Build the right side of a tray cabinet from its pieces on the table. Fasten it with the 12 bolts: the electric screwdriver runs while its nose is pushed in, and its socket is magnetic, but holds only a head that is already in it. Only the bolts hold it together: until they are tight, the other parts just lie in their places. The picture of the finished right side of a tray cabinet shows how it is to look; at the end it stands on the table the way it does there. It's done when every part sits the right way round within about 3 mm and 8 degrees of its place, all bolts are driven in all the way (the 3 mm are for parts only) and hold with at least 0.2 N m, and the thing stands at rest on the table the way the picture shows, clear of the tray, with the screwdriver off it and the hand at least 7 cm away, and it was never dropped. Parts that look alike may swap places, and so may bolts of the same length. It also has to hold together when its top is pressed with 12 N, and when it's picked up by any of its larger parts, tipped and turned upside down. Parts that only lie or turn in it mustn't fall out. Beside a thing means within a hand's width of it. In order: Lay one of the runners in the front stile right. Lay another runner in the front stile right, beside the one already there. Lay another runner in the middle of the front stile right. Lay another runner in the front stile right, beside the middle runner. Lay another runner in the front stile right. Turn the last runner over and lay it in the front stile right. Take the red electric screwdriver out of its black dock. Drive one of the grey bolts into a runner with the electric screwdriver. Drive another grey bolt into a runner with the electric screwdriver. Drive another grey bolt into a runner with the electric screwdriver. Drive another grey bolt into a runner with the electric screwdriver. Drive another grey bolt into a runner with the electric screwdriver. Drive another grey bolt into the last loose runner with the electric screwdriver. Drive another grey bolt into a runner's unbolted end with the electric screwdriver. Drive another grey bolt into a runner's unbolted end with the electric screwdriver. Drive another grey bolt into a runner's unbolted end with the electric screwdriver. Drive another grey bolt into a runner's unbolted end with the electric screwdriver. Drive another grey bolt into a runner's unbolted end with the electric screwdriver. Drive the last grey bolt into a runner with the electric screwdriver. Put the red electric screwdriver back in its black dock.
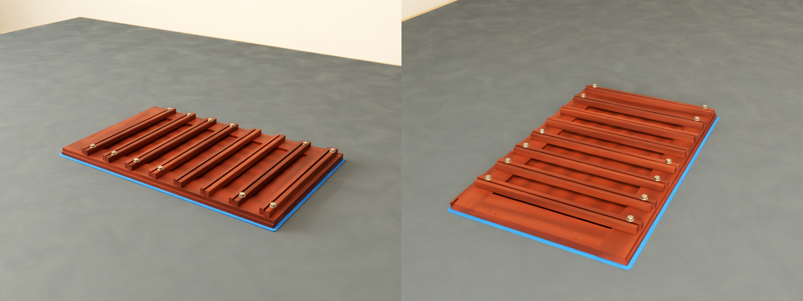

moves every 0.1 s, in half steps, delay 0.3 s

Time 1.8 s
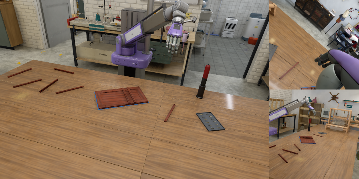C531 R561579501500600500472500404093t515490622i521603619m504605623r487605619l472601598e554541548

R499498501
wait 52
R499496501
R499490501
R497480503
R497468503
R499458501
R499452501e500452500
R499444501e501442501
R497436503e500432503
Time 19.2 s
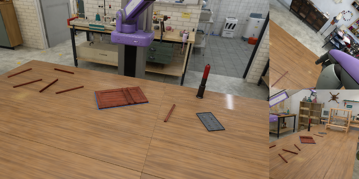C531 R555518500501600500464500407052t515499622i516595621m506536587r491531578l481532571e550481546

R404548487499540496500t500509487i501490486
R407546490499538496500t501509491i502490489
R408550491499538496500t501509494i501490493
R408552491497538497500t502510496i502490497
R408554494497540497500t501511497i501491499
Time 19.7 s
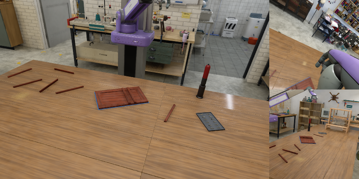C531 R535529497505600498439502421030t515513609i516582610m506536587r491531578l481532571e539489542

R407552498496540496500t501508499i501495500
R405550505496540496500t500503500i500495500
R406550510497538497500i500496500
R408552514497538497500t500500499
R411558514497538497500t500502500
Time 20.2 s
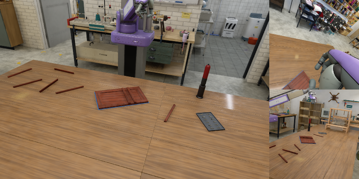C531 R510543495509599493415504448010t517528604i518569606m506536587r491531578l481532571e521503538

R412558515494540497500t500501499i500497499
R413558517496540499500t500505498i501493496m500499497r500499497l501500498
R413558520496540499500t501509496i502489494m501498496r500499496l502499496
R416558523496538499500t501501501i500502501m500500501r500501500l501500500
R416556525496538499500t500498502r500501502
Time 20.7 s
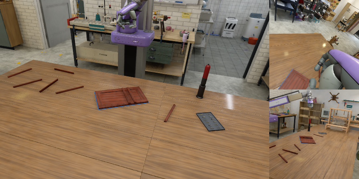C531 R490556497509599487403506475007t517529604i518565605m506536587r491531578l481532571e509514537

R417554527496538499500m500501503
R419558528496540499500i499503501m500501501
R420562530494540500500
R420562533494540500500
R420560533494538500500
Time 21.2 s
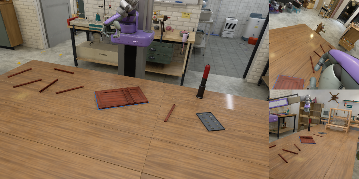C531 R468573503505598480401508512005t517531604i518565605m506536587r491532578l482532570e492529538

R422560534494540500500
R426562535496540501500
R429564538496540501500
R430568543496538501500
R431568544496538501500
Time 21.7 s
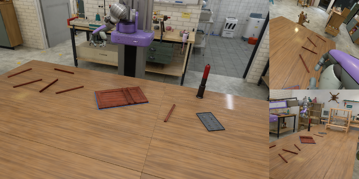C531 R448589511498597475411509544006t517530604i518566605m506536587r491532578l482532570e478543540

R431568544496540501500
R433564543496540501500
R436564546496540504500
R438566551496538504500
R441568557496540504500
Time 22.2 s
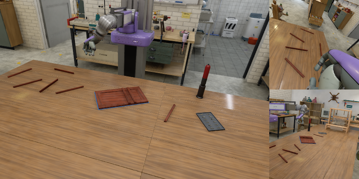C531 R433604520489596473428511568006t517530604i518566605m506536587r491532578l482532570e467554542

R442568558497540503500
R444566557497540503500
R447562554497538503500
R451556550496534504500
R463544539497526503500
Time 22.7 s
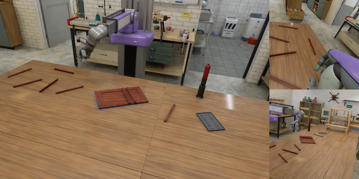C531 R418621533477594475454512588006t517530604i518566605m506536587r491532578l482532570e453569546

R475528526499518501500
R487512512
R496504504
hold
hold
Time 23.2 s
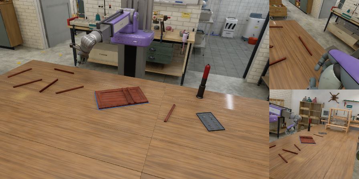C531 R408633543470593479476514596006t517530604i518566605m506536587r491532578l482532570e442580551

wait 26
R497498503
R489498503500494500500
R475496500500488500500
R455498496500478500500
R438500493500468500500
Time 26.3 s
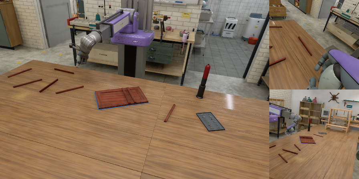C531 R407633543470593479475514596006t517530604i518566605m506536587r491532578l482532570e442580551

R432502493500462500500
R431500495499460501500
R434500497499460501500
R436500497499460501500
R441500496500460503500
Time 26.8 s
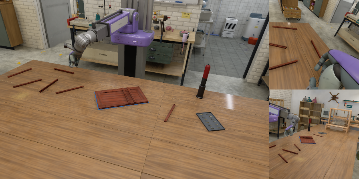C531 R393633541477593472451514586006t517530604i518566605m506536587r491532578l482532570e433580555

R446500496499460501500
R449500499499460501500
R450500501499460501500
R452502502499460501500
R458504502499462501500
